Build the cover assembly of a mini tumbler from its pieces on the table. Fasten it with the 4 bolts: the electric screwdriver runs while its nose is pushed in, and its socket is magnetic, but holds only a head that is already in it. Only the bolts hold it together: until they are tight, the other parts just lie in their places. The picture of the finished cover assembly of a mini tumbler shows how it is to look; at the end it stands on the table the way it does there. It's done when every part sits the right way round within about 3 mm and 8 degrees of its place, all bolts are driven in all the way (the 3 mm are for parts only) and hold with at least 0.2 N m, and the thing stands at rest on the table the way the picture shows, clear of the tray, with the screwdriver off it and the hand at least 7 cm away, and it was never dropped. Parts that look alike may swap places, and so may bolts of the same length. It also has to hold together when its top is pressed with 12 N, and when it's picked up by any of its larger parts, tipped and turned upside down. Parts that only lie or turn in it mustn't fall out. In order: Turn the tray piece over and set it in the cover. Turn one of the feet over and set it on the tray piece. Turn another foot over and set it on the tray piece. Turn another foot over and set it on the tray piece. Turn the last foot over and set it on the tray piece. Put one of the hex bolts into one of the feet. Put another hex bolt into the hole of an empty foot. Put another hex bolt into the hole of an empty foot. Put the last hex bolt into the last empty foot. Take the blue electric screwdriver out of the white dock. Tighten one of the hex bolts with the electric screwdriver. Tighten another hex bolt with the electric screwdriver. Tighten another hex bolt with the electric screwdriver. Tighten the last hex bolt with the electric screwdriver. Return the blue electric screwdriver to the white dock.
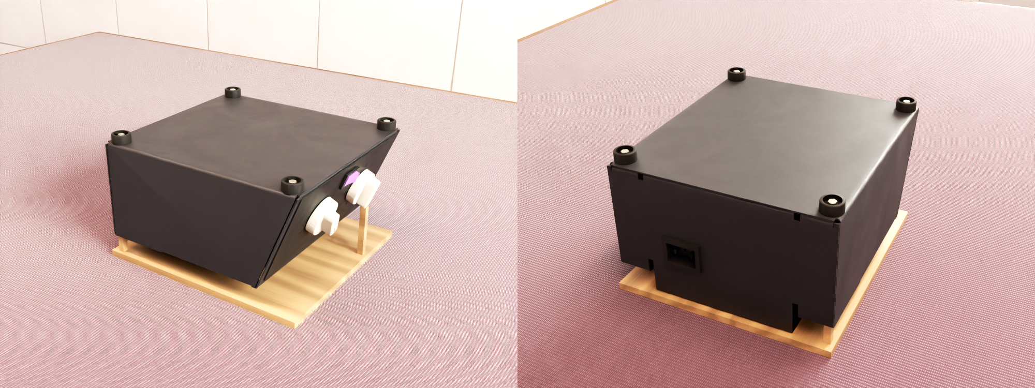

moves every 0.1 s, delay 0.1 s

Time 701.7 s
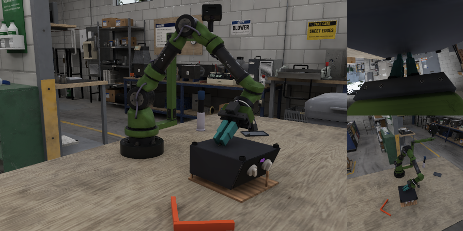C511 R533562465444559442572500431013e513476523

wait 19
R500500500500500500497
R500500500500500500508
hold
R500500500500500500497
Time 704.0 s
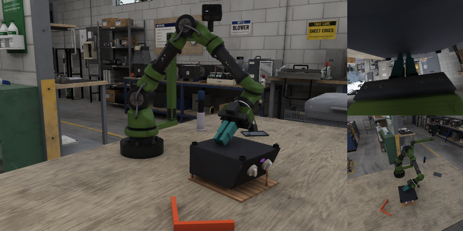C511 R533563465444559442572500431010e513476523

hold
hold
R500500500500500500508
R500500500500500500497
hold
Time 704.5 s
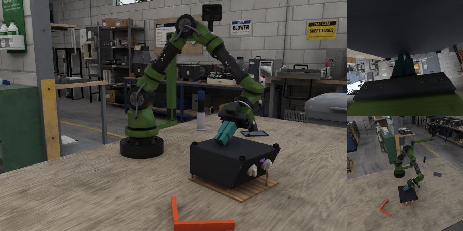C511 R533563465444559442572500431006e513476523

hold
hold
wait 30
R500498500
R499488500501500499500
